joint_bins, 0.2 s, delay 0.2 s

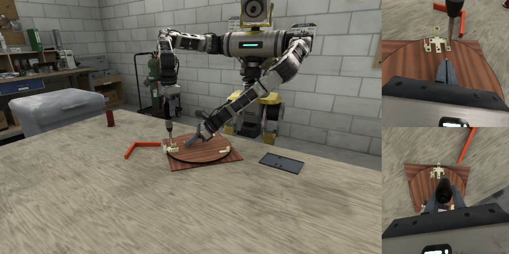R joints 100 29 -115 72 -76 79 -111, 532 -206 189, -5 -6 -100, -50 -86 8, 30. L joints 76 -2 -129 66 -12 -7 -71, 493 -153 34, 36 -70 -62, -90 -44 -2, 2. Torso joints 438. Base. Camera 1280 329 481, -80 -47 -37, -49 87 -4

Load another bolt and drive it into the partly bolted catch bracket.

127 131 130 131 126 127 102 0 128 128 128 128 128 128 128 0 128 128 128 128
